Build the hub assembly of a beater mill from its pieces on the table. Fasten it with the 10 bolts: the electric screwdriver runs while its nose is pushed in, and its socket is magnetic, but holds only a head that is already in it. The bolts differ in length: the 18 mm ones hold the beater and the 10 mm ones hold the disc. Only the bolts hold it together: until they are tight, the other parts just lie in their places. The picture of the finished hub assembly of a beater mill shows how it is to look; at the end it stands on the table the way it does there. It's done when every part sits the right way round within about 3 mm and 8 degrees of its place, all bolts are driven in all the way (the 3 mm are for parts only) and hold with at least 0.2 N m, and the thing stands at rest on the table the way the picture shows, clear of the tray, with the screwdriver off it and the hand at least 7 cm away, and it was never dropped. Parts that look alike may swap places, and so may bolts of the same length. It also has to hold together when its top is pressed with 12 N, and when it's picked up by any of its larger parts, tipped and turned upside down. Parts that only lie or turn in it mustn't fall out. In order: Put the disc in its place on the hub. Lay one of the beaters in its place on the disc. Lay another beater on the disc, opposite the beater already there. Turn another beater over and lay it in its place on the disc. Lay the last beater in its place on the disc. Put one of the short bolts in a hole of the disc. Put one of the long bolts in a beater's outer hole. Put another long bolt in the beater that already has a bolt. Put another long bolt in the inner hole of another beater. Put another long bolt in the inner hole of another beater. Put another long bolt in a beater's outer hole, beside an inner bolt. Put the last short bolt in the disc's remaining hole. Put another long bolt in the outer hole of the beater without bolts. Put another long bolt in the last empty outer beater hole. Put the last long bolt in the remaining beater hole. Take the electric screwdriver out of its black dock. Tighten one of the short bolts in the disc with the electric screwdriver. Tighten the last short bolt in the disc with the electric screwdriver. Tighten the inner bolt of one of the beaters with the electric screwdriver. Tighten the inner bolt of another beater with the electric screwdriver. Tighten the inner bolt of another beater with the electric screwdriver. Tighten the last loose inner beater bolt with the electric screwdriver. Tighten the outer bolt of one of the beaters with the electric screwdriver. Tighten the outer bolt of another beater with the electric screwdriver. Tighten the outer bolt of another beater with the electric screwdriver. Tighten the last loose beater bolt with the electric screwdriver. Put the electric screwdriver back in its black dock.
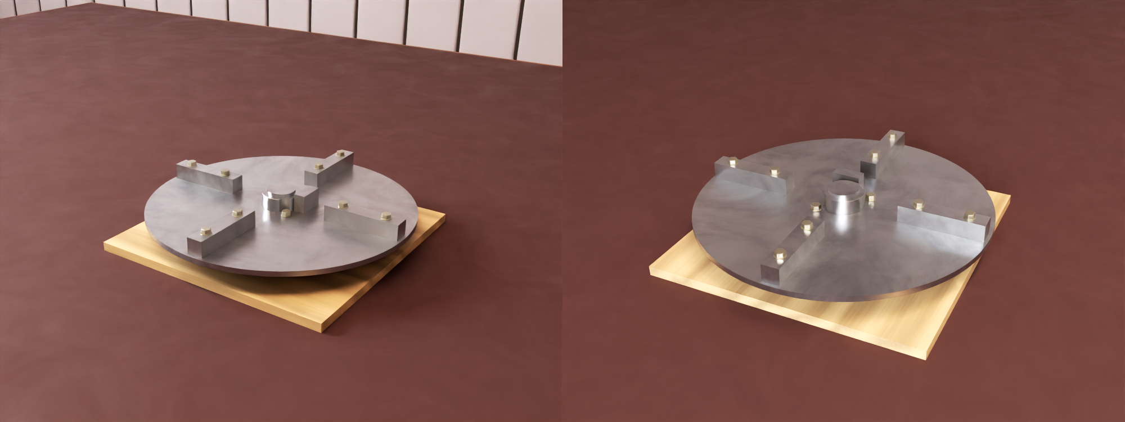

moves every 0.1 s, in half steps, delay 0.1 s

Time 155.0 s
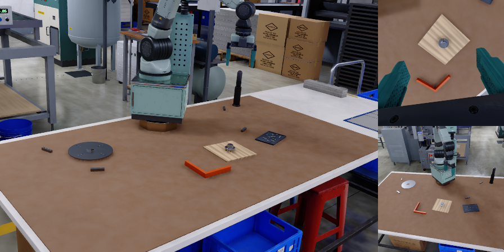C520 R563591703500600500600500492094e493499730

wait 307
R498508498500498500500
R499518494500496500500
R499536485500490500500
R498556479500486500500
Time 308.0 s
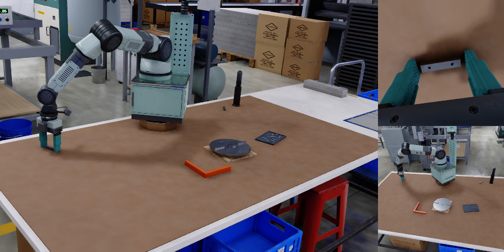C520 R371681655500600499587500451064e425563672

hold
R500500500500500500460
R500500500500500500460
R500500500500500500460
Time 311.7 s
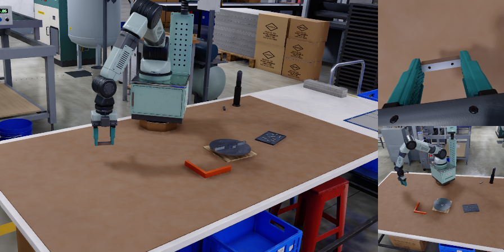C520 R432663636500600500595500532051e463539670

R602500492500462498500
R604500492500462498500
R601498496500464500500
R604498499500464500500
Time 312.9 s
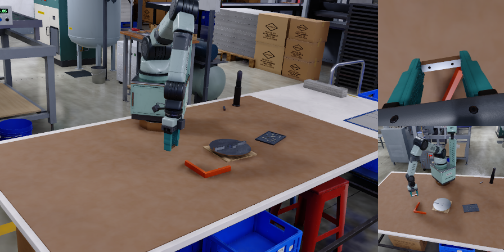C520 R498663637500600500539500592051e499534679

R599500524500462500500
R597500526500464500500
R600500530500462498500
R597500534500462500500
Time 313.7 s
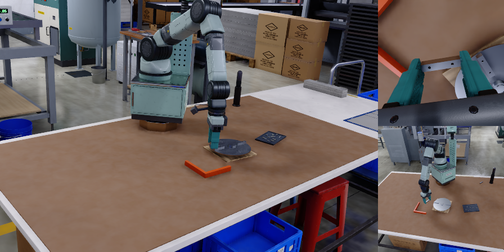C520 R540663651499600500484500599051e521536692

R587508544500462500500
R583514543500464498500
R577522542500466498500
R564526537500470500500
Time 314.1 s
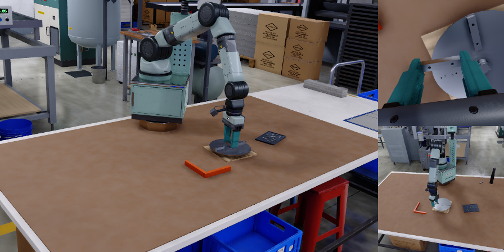C520 R558665660500600500457500590051e530539698

R549526528498478500500
R531524519498486500500
R514520509
R506512501
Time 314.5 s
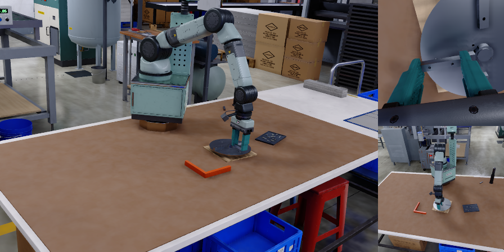C520 R567671666499600499444500583051e536545701

hold
R500502500
hold
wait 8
R500502500502498500500
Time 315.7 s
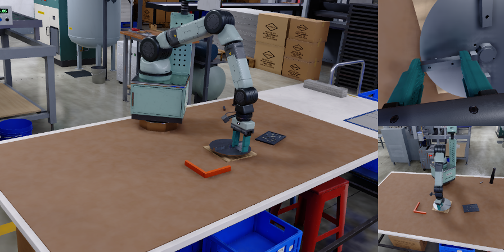C520 R568672666500600499444500583051e537546701

R500504500
R500506500
R502504500
R502504500500500498500
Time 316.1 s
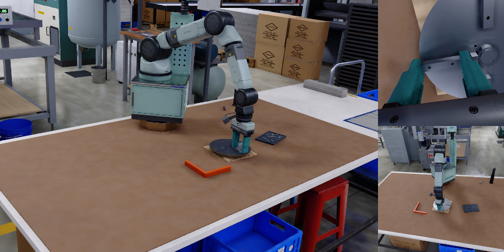C520 R568673666499600500444500583051e536547700

R502504500
hold
R500502498
hold
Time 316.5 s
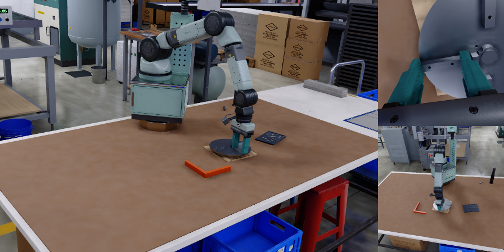C520 R568674666500600500444500583051e536548699

hold
R500500500
R500502500
hold
R500502500
R500502500
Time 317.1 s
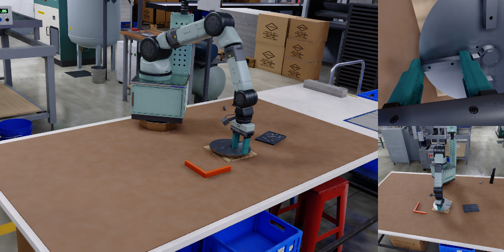C520 R568674666500600500444500583051e536548699

R500504500
hold
R500500500
hold
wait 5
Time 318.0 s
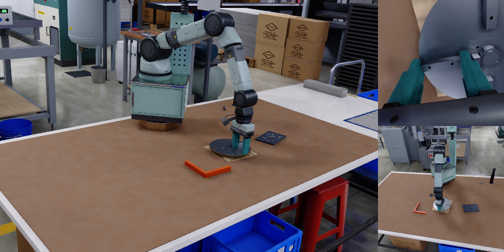C520 R568675666500600500444500583051e536548699

R500500500
R500500500500500500514
R500500500500498500507
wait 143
R500498500
R500492500
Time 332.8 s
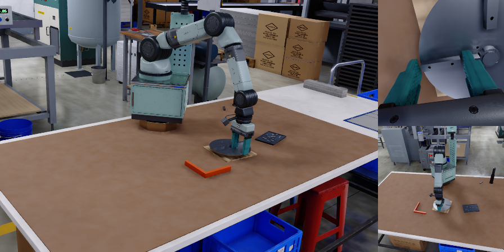C520 R568675666500600500443500582058e536548699

R502484502
R503474507500498500500
R506466520500492500500
R513462537500482500500
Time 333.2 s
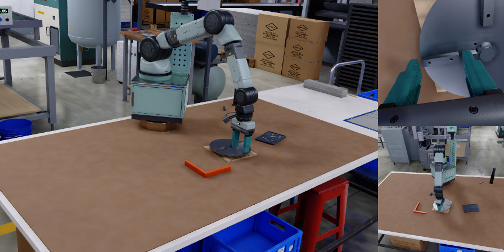C520 R568671666500600500442500582058e536546700

R522462553500474500500
R525468568502468502500
R529476579502464502500
R526486581500462500500
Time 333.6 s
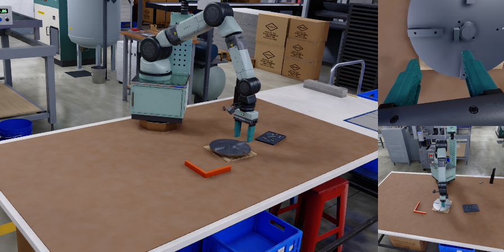C520 R572663677500600500429500570058e536538707

R526492583500462500500
R524498582500462500500
R524498584500460500505e515492546
R522498584500462500500
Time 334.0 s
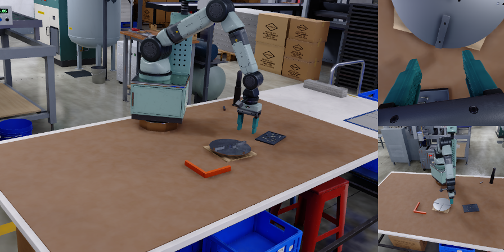C520 R578661695500600500412500547058e538535716

R519498586500462500508
R515500587500462500500
R513500588500462500504
R512500590502462500500
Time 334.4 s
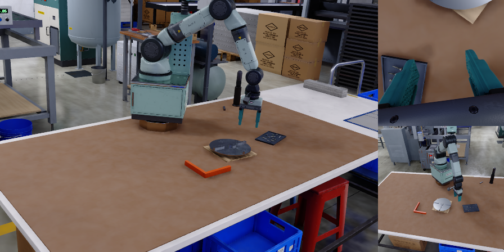C520 R582661713500600500402500520066e541533725

R509500587502462500503
R509500587500462500500e508496551
R507500587500462500504
R505500589500462500500
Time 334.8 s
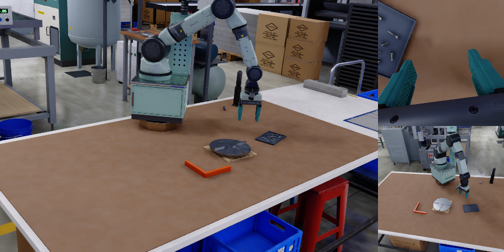C520 R584661732500600500400500492073e542532735

R501500588500462500503
R499500586500462500500
R499500577500466500500
R498500540e502502500
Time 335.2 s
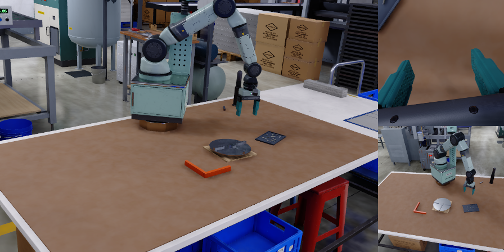C520 R584661751499600500407499463080e544532745

Re502506468
Re502508451
Re502510451
Re502512449
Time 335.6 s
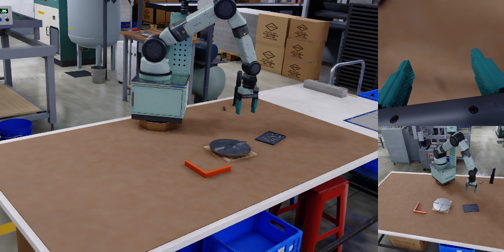C520 R584661756499600500410499457080e544533741

Re501516447
Re501520445
R501502504502498500504e501522447
R497502534500484500500e506518481
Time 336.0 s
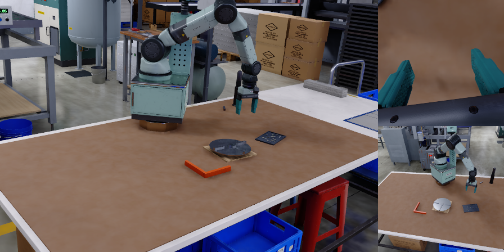C520 R584661756499600500410499457080e544536730

R494502568500470500500
R491500586500462500500
R488500589500462500500
R486502587500462500500
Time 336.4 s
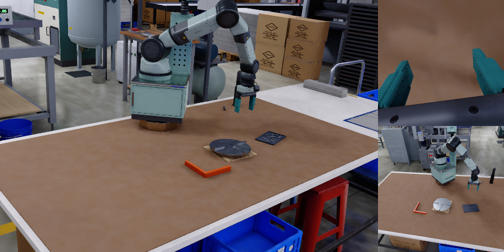C520 R583661768499600500419500441084e547540731

R485502585500462500500
R485500587500462500500
R481498586500462500500
R479500583502462500500
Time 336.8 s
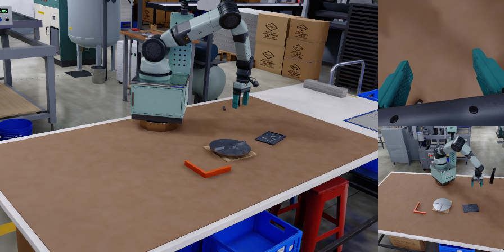C520 R580661787499600499439499421084e550542742

R477502583502462500500
R475502581500462500500
R473502582500462500500
R472508580500462500500
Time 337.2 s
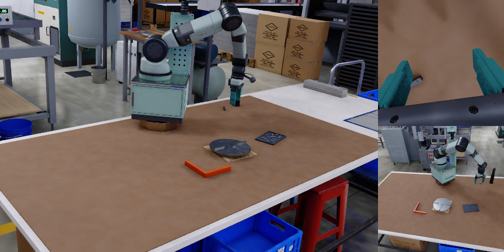C520 R575662805499600500464500407084e552545752

R470514580500462500500
R469524573500464500500e509538547
R472532566500468500500e513550535
R480534549500476500500e516554522
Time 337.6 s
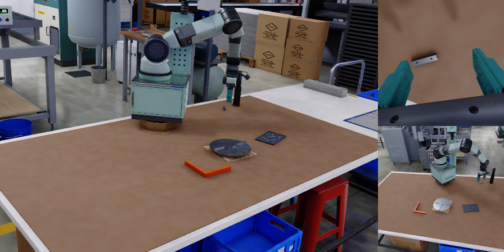C520 R568665822499600499492499400084e553551763

R485534536502482498500e514550511
R492526519502492498500
R496518507500498500500
R500510502
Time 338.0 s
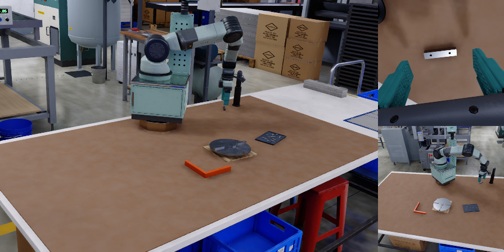C520 R565671829500600500506500400084e556561767

hold
hold
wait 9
R500502498500500500494
R500508498500502500500
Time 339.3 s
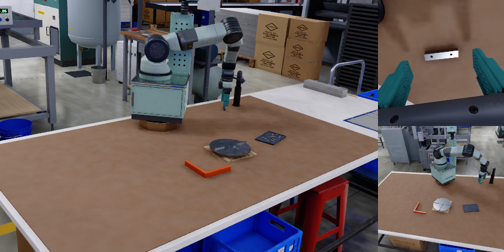C520 R565673830500600499505499400084e556562768

R500516500500504500483e505518495
R500524500502506500500
R502526498502508498497
R500526498500506498500
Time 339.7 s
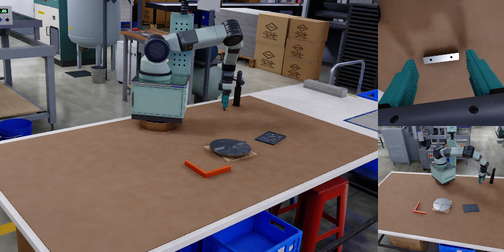C520 R565676830499600500503500400067e557565767

R500518500e504520501
R500512502
R500506500e504516493
hold
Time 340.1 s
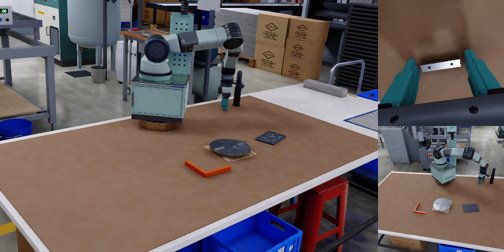C520 R565680829500600500500500400064e558569767

hold
R500500500
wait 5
R500500500500500500460
R500500500500500500460
R500500500500500500460
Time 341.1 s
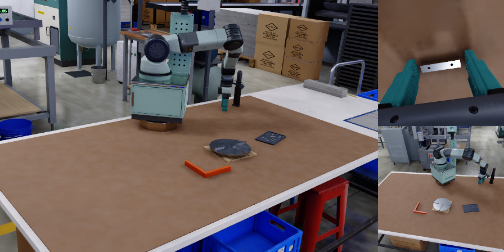C520 R565680829500600500500500400064e558570767

R500500500500500500460
R500500500500500500460
R500500500500500500490
R500500500500500500490
R500500500500500500490
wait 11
R500498500
R500494500
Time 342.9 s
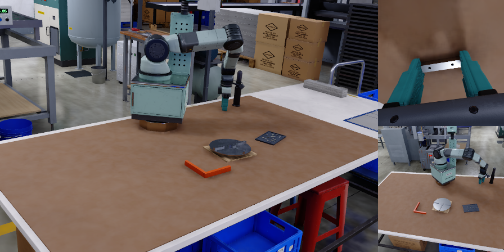C520 R565680829500600500500500400051e558570767

R500484498500502500500
R503472495500504500500
R507458485500508500500
R517450469500516502500
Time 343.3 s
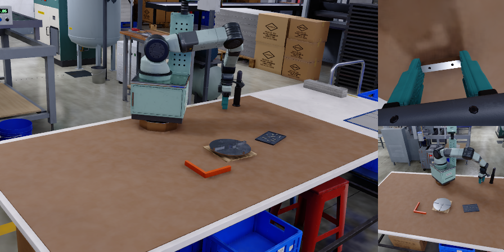C520 R565677829500600500499500400051e558567765

R526448450500524502500
R531454437500532500500
R533462427500536500500
R532474421500538500500
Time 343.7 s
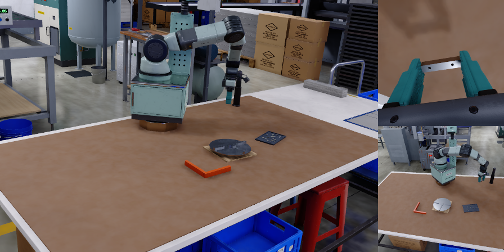C520 R570667819500600500482500402051e557558756

R528486422500536502500
R528492420498538500500
R524498421498538500500e491488445
R520500422500538500500
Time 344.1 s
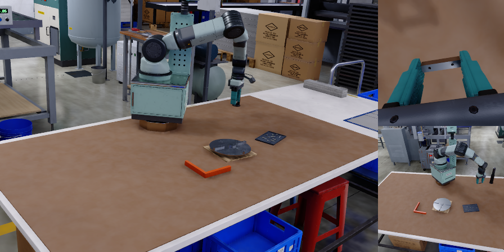C520 R577663802500600500455500411051e554552743

R516502422500538500500
R514500423500536500500
R512500421500536500500
R508500422500536500500
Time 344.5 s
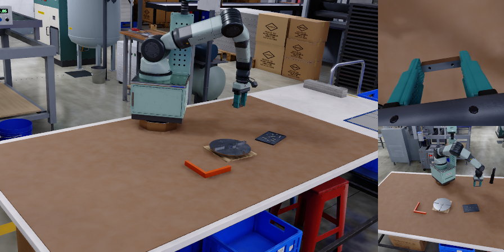C520 R581663785500600500432500427051e552549732

R506500422500538500500
R501500423500538500500
R500500420500538502500
R497500424500536502500
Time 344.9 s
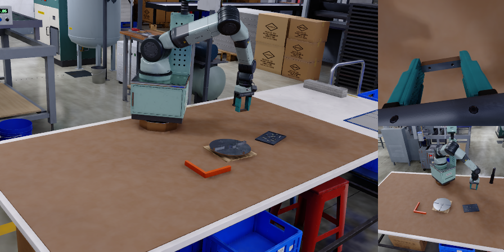C520 R582663768500600500414501449051e547546723

R495498425500536500500
R489500422498538500500
R487500424498536500500
R484500425500536500500
